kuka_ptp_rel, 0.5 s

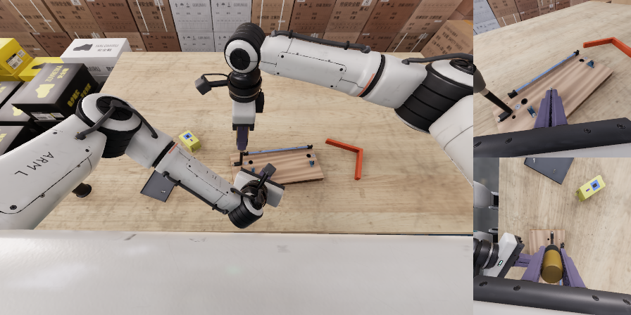R joints 80 13 -85 86 80 -92 -18, 461 -10 166, 0 0 -100, 100 0 0, 34. L joints 72 -1 -128 99 5 -71 -64, 433 -105 39, 71 -35 -61, -44 -90 0, 2. Torso joints 407. Base. Camera 137 1 600, 52 1 -85, 1 -100 0

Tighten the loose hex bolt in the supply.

R: PTP_REL {A1 -0.40, A2 -0.12, A3 -0.22, A4 -0.20, A5 -0.37, A6 0.36, A7 -0.05}
R: GRIP(24.3)
L: GRIP(2.9)
